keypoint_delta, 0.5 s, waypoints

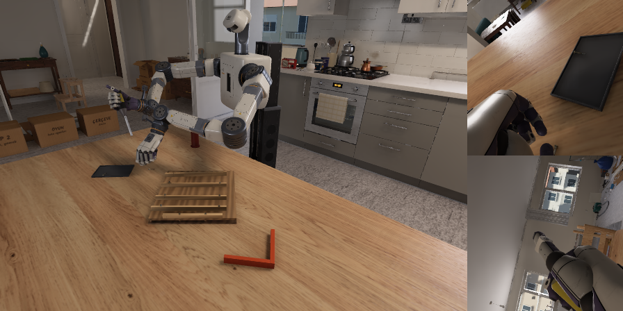R -540 285 1237, -1 -52 -85, -100 6 -2, 0, tips 67 94 80, 21 42 82, 5 40 80, -11 39 78, -29 45 76. L -356 536 1028, -1 100 0, 52 0 86, 3, tips 17 -34 107, 18 -60 108, 7 -43 74, -10 -40 66, -21 -39 60. Base. Camera 564, 1 43 90, 100 -1 0

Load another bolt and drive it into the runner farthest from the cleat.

R500500500500499500500499500t498501501i500499496m500500494r500501495l500500498 L532491505494501496511501499t500500500i500501500m500500500r500500500l500500498 B500500500
